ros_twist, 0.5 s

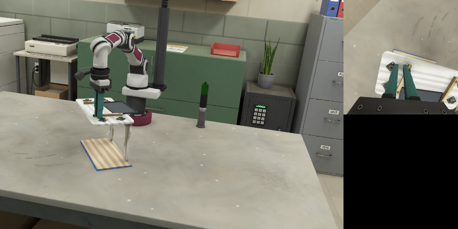R 540 5 207, -1 -1 -100, -68 -73 1, 13. Camera 1778 473 669, -94 -15 -32, -19 98 9

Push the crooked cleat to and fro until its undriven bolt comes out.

twist: {linear: {x: -0.006, y: -0.005, z: 0.000}, angular: {x: 0.00, y: 0.00, z: 0.00}}
gripper: {position: 0.028}
